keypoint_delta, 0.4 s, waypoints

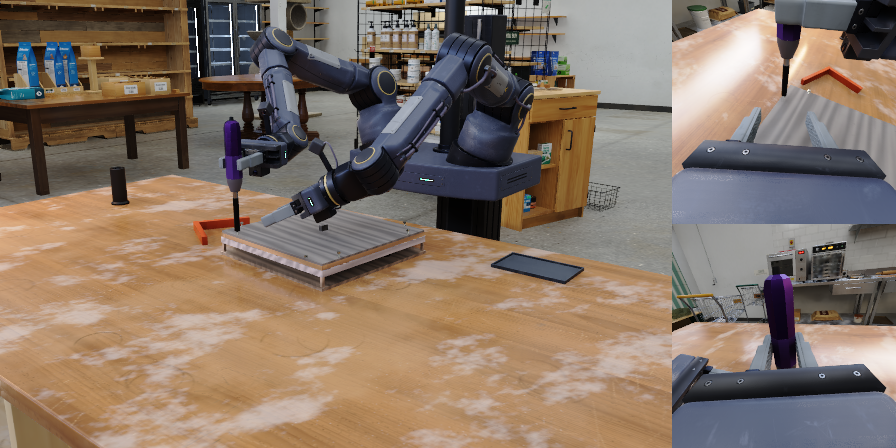R -200 234 1257, -42 4 -91, -91 0 42, 31. L -116 332 1233, -84 46 30, 33 0 94, 64. Base. Camera 431, 0 27 96, 100 0 0

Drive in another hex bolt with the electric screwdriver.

R500500500472499513527499487 L500500500 B500500500
